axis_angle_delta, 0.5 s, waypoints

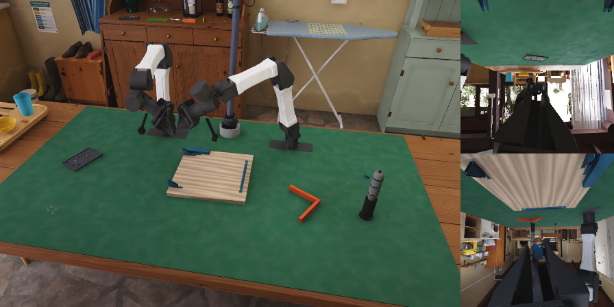R 328 -168 181, 10 85 -52, -99 2 -17, 26. L 327 -142 192, 5 -87 -50, 98 -5 19, 15. Camera 1441 267 916, -80 -15 -58, -18 98 0

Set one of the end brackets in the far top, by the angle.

right position: -0.3 -1.1 0.7; rotation: -0.22 0.22 0.95 0.6; gripper: 2.6
left position: 0.0 0.0 0.0; rotation: 0.35 0.65 -0.68 0.1; gripper: 1.0
